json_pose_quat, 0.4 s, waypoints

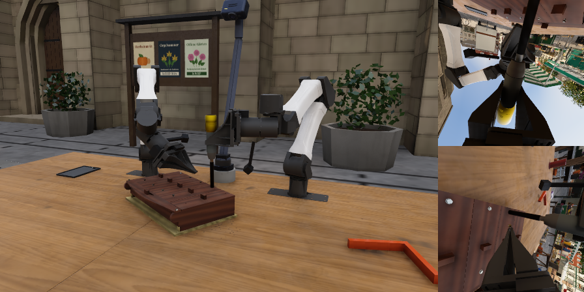R 292 16 113, 5 79 -62, -3 62 79, 2. L 289 69 206, 27 -96 -1, 96 27 -3, 29. Camera 1119 433 368, -91 -37 -19, -38 93 1
{"right": {"position": [0.292, 0.016, 0.113], "rotation": [0.031, -0.004, 0.899, 0.437], "gripper": 0.002}, "left": {"position": [0.289, 0.069, 0.206], "rotation": [0.555, 0.421, 0.572, -0.433], "gripper": 0.029}}

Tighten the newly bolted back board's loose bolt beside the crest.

{"right": {"position": [0.292, 0.017, 0.113], "rotation": [0.030, -0.003, 0.899, 0.436], "gripper": 0.000}, "left": {"position": [0.288, 0.070, 0.209], "rotation": [0.560, 0.420, 0.569, -0.431], "gripper": 0.024}}
